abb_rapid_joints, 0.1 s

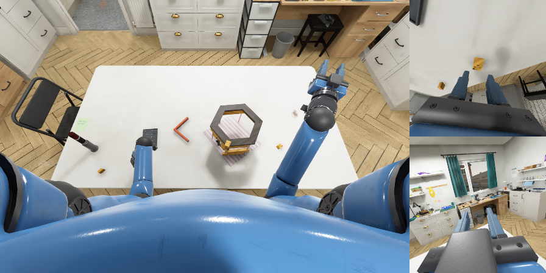R joints 25 0 130 0 -36 0, 557 -439 568, 90 -42 9, -42 -91 0, 40. L joints 13 0 74 -27 -88 119, 336 378 57, -31 40 -86, -80 -60 0, 40. Torso joints 831. Base. Head 0 64. Camera 92 0 975, 44 0 -90, 0 -100 0
T_ROB_R: MoveAbsJ [25.1,0.3,130.1,0.3,-35.6,-0.4], vmax, fine, tool0;
T_ROB_R: g_MoveTo 40.5;
T_ROB_L: MoveAbsJ [12.9,-0.2,74.3,-27.2,-87.8,118.5], vmax, fine, tool0;
T_ROB_L: g_MoveTo 40.1;
Set_torso [831.0];
Set_base [0.0,0.0,0.0];
Set_head [0.1,64.1];

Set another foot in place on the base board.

T_ROB_R: MoveAbsJ [25.0,0.3,130.1,0.2,-35.6,-0.3], vmax, fine, tool0;
T_ROB_L: MoveAbsJ [13.1,0.6,72.1,-27.3,-86.3,119.1], vmax, fine, tool0;
Set_head [0.2,64.1];
